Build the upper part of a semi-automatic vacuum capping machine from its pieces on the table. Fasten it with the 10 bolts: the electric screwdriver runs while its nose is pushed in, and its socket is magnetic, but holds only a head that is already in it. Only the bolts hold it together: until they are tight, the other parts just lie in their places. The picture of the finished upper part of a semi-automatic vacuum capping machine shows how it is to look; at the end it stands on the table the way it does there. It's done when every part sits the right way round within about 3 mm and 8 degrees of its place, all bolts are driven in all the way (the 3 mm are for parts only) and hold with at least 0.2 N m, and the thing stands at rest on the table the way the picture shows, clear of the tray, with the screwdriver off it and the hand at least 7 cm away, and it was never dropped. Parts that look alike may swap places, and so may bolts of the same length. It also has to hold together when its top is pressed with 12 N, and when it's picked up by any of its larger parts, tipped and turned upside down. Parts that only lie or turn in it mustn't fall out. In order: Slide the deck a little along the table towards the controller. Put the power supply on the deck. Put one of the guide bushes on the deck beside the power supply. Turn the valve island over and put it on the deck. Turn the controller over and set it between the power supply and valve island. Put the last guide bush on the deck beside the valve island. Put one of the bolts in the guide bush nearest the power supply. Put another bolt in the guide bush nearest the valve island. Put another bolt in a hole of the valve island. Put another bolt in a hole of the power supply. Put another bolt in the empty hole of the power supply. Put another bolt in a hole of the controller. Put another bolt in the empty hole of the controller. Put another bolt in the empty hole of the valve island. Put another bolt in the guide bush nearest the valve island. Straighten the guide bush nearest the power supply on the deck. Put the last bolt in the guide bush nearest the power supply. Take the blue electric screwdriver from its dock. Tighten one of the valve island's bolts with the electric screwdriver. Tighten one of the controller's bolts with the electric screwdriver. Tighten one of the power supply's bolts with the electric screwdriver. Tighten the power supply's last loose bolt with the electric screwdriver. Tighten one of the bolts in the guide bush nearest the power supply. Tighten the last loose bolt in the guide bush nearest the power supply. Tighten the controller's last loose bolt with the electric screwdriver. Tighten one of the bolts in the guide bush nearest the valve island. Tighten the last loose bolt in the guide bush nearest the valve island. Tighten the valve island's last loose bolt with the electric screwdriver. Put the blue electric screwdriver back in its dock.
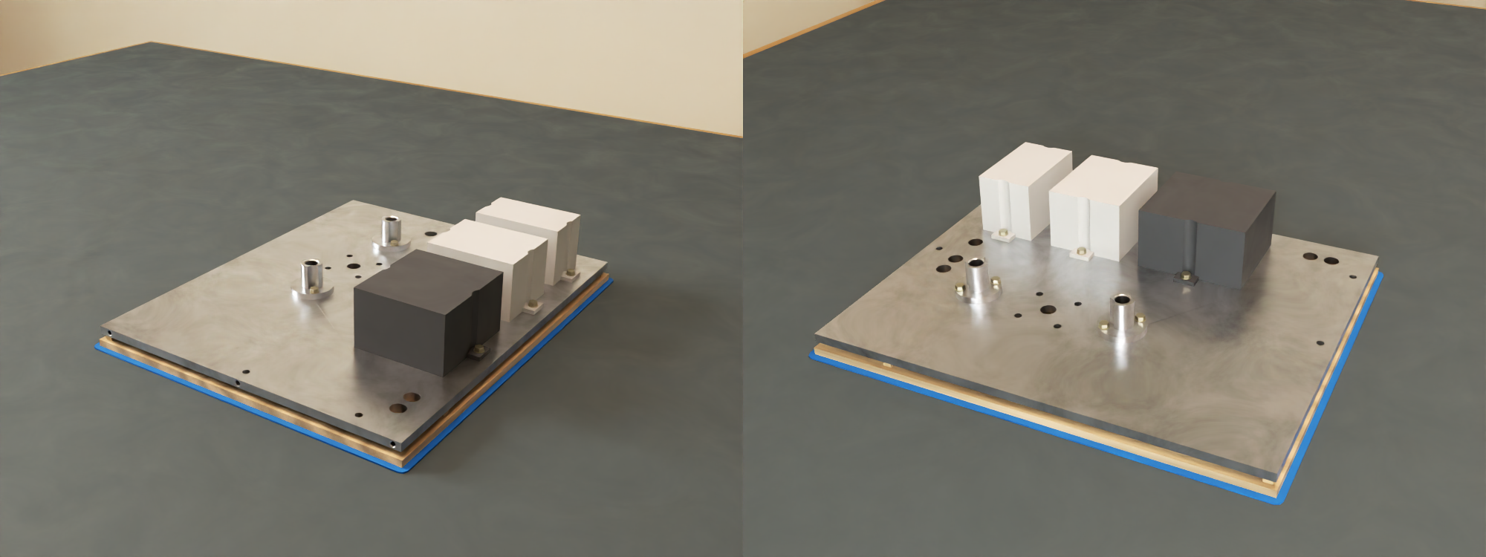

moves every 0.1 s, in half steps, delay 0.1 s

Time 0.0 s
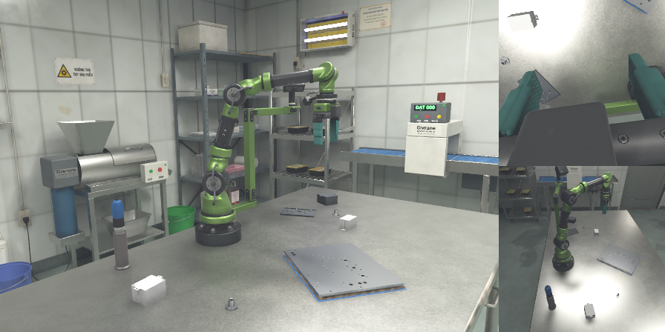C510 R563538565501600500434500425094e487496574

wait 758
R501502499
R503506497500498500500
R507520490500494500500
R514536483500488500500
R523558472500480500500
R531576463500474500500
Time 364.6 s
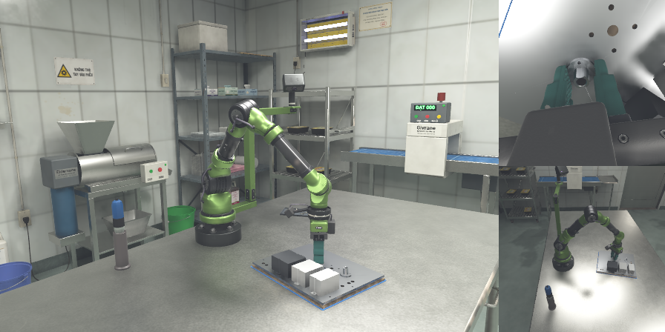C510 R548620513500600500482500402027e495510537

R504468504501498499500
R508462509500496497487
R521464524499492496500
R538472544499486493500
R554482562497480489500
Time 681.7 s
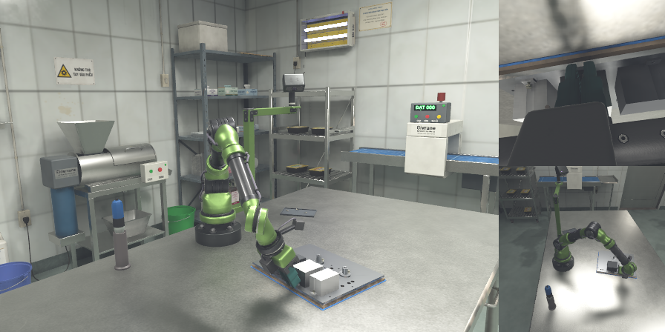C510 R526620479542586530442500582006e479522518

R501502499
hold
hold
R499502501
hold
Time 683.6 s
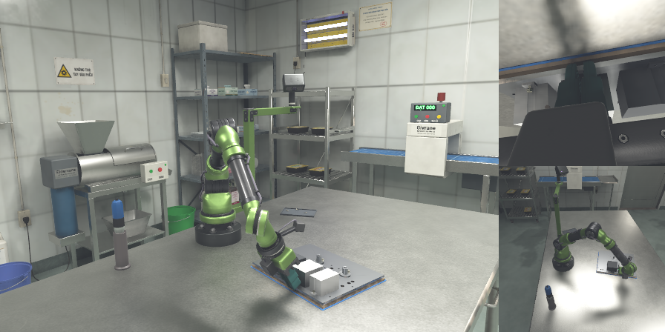C510 R526621478542586530443499582006e480522517

hold
hold
hold
hold
hold
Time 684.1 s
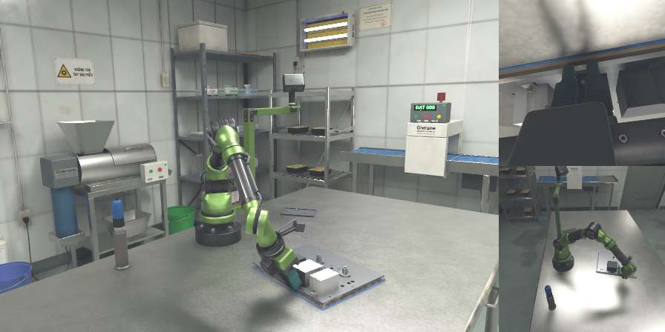C510 R526621479542586530443499582012e480522517

hold
hold
hold
hold
hold
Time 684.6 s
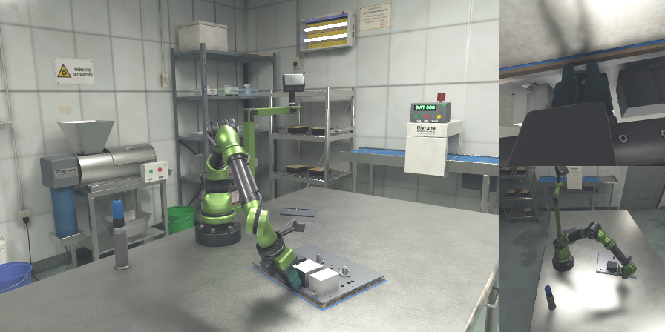C510 R526621479542586530443499582012e480522517

hold
hold
hold
hold
hold
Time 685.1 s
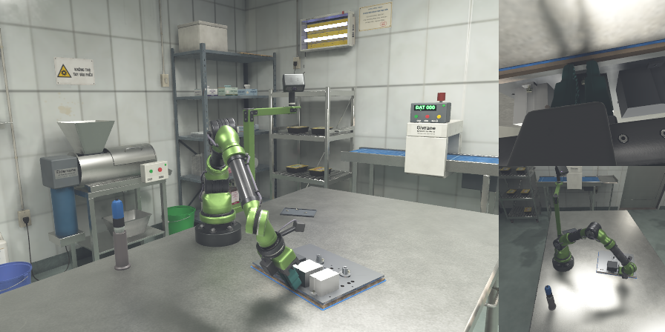C510 R526621479542586530443499582012e480522517

hold
hold
hold
hold
hold
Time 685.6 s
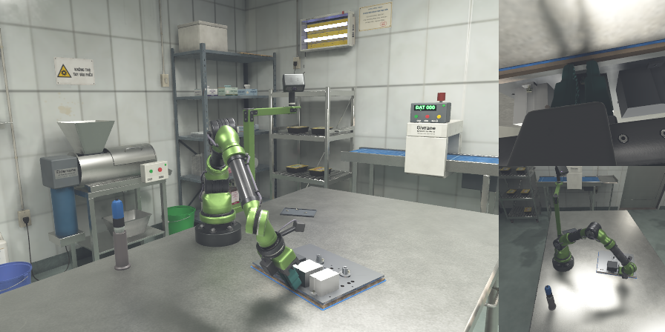C510 R526621479542586530443499582012e480522517

hold
hold
hold
hold
hold
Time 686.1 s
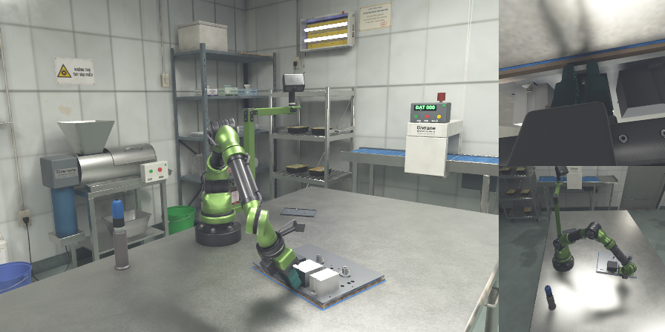C510 R526621479542586530443499582012e480522517

hold
hold
hold
hold
hold
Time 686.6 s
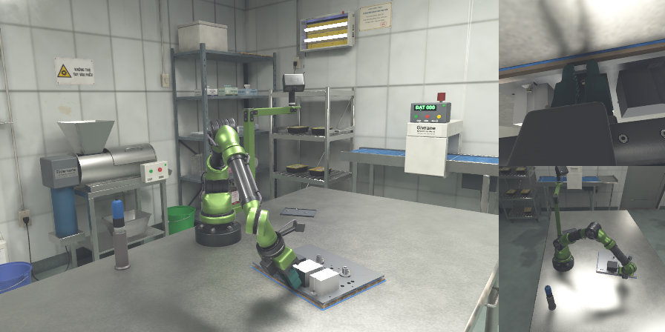C510 R526621479542586530443499582012e480522517

hold
hold
hold
hold
hold
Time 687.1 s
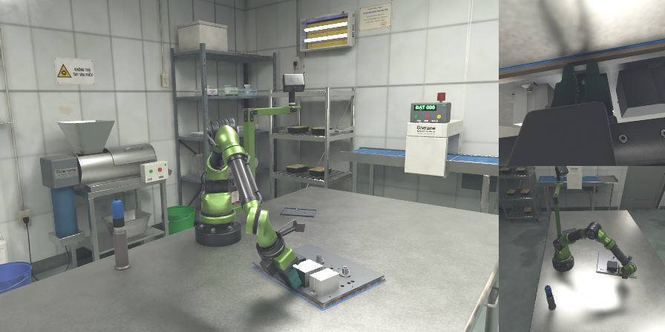C510 R526621479542586530443499582012e480522517

hold
hold
hold
hold
hold
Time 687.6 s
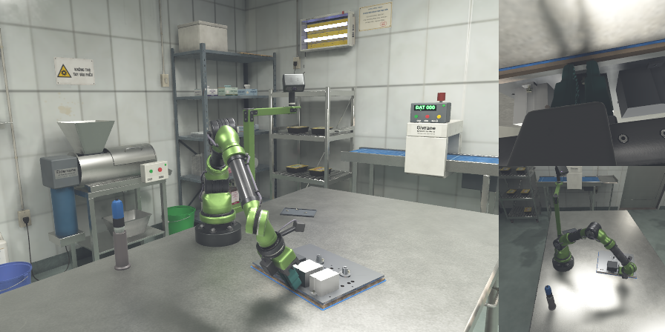C510 R526621479542586530443499582012e480522517

hold
R500502500
hold
hold
hold
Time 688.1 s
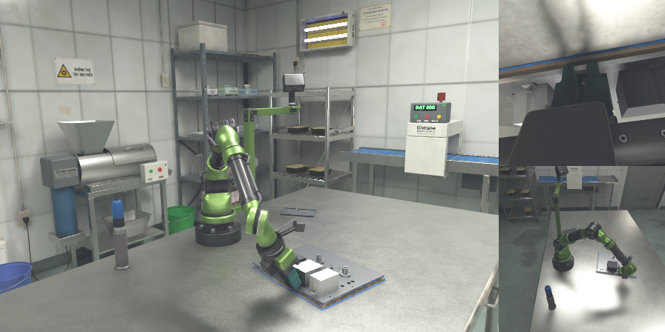C510 R526621479542586530443499582012e480522517

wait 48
R499502499
R496500496
R493496493499500501500
R493488493
R492476494
R489464494500498500500
